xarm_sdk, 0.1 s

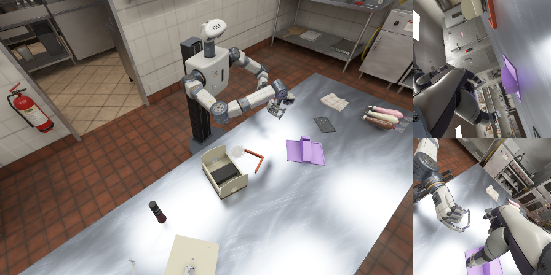R 595 25 253, 4 3 -100, 13 99 3, 67, tips 15 -9 124, 15 102 125, 6 44 74, -10 40 66, -21 39 60. L 574 107 127, 95 15 -27, -20 97 -16, 50, tips 16 -3 125, 15 -90 125, 6 -45 63, -10 -43 56, -22 -42 51. Base. Camera 903 -958 1075, -47 47 -75, 76 65 -7
right.set_servo_cartesian([594.5, 25.3, 253.2, 178.1, 2.2, 172.2])
right.set_gripper_position(594)
right.move_thumb(15.0, -9.2, 123.6)
right.move_index(15.3, 102.0, 124.6)
right.move_middle(6.0, 43.6, 74.2)
right.move_ring(-10.0, 40.3, 66.0)
right.move_little(-21.1, 38.8, 60.0)
left.set_servo_cartesian([573.8, 107.4, 127.0, -149.9, 71.7, -139.7])
left.set_gripper_position(441)
left.move_thumb(15.7, -2.9, 124.7)
left.move_index(15.3, -90.5, 125.5)
left.move_middle(6.2, -44.9, 62.9)
left.move_ring(-10.0, -43.2, 55.8)
left.move_little(-21.7, -41.8, 50.6)
base.move(0.0, 0.0, 0.0)

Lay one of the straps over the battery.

right.set_servo_cartesian([590.6, 44.1, 244.8, 179.6, 0.4, 178.0])
right.set_gripper_position(599)
right.move_thumb(15.0, -10.1, 124.0)
right.move_index(15.2, 102.2, 124.5)
right.move_middle(6.0, 43.6, 74.1)
right.move_ring(-10.1, 40.3, 66.0)
right.move_little(-21.1, 38.6, 60.2)
left.set_servo_cartesian([577.7, 72.4, 134.5, -145.1, 82.9, -141.4])
left.set_gripper_position(306)
left.move_thumb(16.1, -18.8, 124.6)
left.move_index(16.1, -74.1, 125.4)
left.move_middle(6.2, -44.9, 62.8)
left.move_ring(-10.2, -43.4, 55.7)
left.move_little(-21.0, -41.0, 51.2)
